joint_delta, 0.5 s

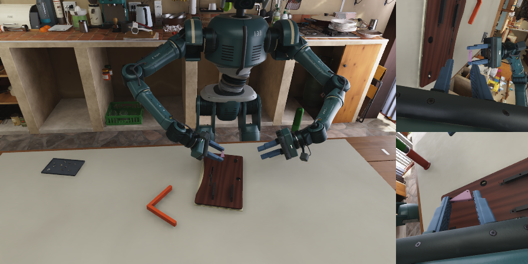R joints 62 53 -94 90 -40 42 -69, 440 -128 878, 0 84 -54, 91 -23 -34, 39. L joints 58 35 -78 76 -48 53 2, 488 26 914, -9 -89 -45, -9 -45 89, 30. Torso joints 447. Base. Camera 1274 -316 1543, -83 10 -55, 10 99 2

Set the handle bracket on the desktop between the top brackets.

R409343622383556511241495 L499499500497501500498487 T502 B500500500
